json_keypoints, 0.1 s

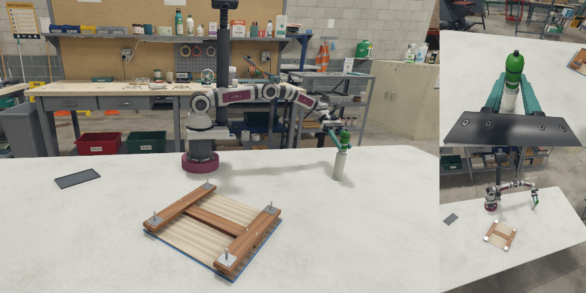R 185 564 909, 91 0 -41, 0 -100 0, 31. Camera 1093 -66 1278, -92 13 -36, 13 99 2
{"arm": {"points": [75.2, 564.0, 957.8, 184.7, 589.3, 908.6, 184.6, 538.3, 908.6]}}

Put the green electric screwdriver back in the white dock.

{"arm": {"points": [75.2, 563.8, 957.8, 184.7, 600.8, 908.7, 184.6, 526.8, 908.6]}}
